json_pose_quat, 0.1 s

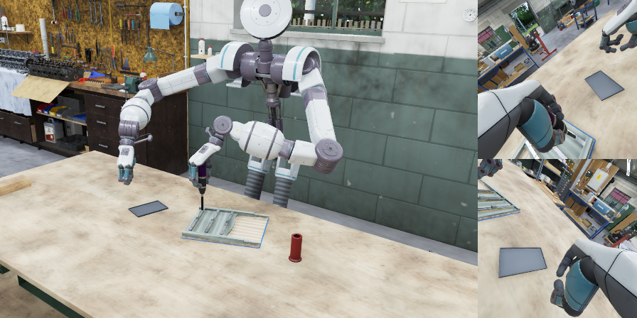R 709 -313 855, 1 0 -100, 86 50 0, 0, tips 24 44 133, 27 73 135, 8 54 93. L 622 35 922, -5 0 -100, -98 21 5, 22, tips 19 -31 152, 33 -70 154, 6 -76 153. Base. Camera 1921 1086 1608, -79 -52 -33, -56 83 3
{"right": {"position": [0.709, -0.313, 0.855], "rotation": [0.004, 0.498, 0.867, 0.000], "gripper": 0.000, "thumb": [0.024, 0.044, 0.133], "index": [0.027, 0.073, 0.135], "middle": [0.008, 0.054, 0.093]}, "left": {"position": [0.622, 0.035, 0.922], "rotation": [0.019, 0.629, -0.777, -0.017], "gripper": 0.022, "thumb": [0.019, -0.031, 0.152], "index": [0.033, -0.070, 0.154], "middle": [0.006, -0.076, 0.153]}, "base": [0.000, 0.000, 0.000]}

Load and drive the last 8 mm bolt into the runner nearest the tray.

{"right": {"index": [0.027, 0.073, 0.136], "middle": [0.008, 0.054, 0.092]}, "left": {"rotation": [0.018, 0.629, -0.777, -0.018], "gripper": 0.007, "thumb": [0.022, -0.065, 0.140], "index": [0.031, -0.057, 0.149], "middle": [0.007, -0.052, 0.141]}}
